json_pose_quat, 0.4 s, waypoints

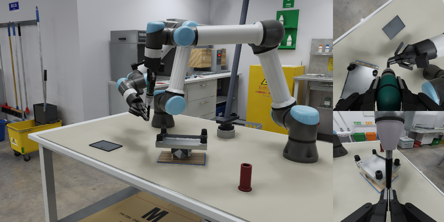R 429 -213 160, 23 85 -47, 96 -27 0, 2. L 446 -163 309, -7 -19 -98, -62 -76 19, 35. Camera 1437 778 503, -74 -63 -22, -65 76 0
{"right": {"position": [0.429, -0.213, 0.160], "rotation": [0.313, -0.683, -0.519, -0.408], "gripper": 0.002}, "left": {"position": [0.446, -0.163, 0.309], "rotation": [0.103, 0.939, -0.328, -0.003], "gripper": 0.035}}

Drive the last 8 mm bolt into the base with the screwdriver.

{"right": {"rotation": [0.313, -0.683, -0.518, -0.408], "gripper": 0.017}, "left": {"rotation": [0.098, 0.941, -0.324, -0.005], "gripper": 0.025}}
